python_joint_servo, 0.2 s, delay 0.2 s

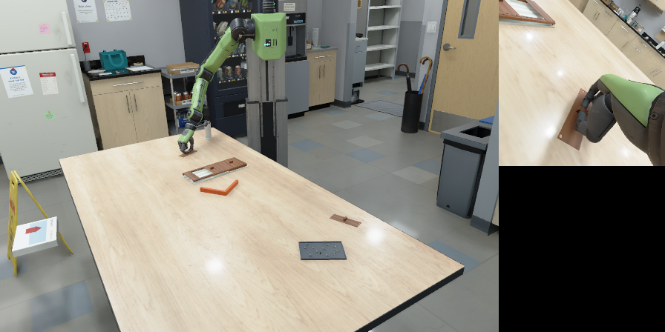R joints -28 39 73 -22 68, 251 -512 -2, 1 1 -100, 74 -68 0, 0, tips 19 38 105, 19 57 106, 7 44 66, -10 41 59. Torso joints 858. Base. Camera 2301 -343 778, -91 8 -40, 11 99 -4
arm.servo_j([-0.487, 0.679, 1.265, -0.386, 1.195])
arm.gripper.move(0.000)
arm.move_thumb(0.019, 0.038, 0.105)
arm.move_index(0.019, 0.057, 0.106)
arm.move_middle(0.007, 0.044, 0.066)
arm.move_ring(-0.010, 0.041, 0.059)
torso.move(0.858)
base.move(0.000, 0.000, 0.000)

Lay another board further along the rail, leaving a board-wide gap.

arm.servo_j([-0.496, 0.684, 1.278, -0.393, 1.202])
arm.move_thumb(0.019, 0.043, 0.102)
arm.move_index(0.020, 0.051, 0.104)
arm.move_middle(0.007, 0.045, 0.063)
arm.move_ring(-0.010, 0.042, 0.056)
